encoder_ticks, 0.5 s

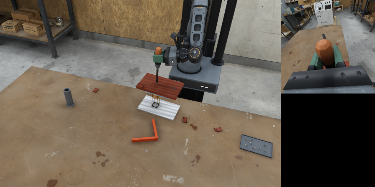R joints -9 0 134 -81 85 132, 383 -138 340, 12 -98 -17, -99 -12 1, 29. Torso joints 459. Base. Camera 1387 123 979, -72 -24 -65, -32 95 0
1949,2044,3567,1121,3010,3555,29,459,0,0,2048

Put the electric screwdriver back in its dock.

1949,2035,3562,1122,3012,3542,0,460,0,0,2048
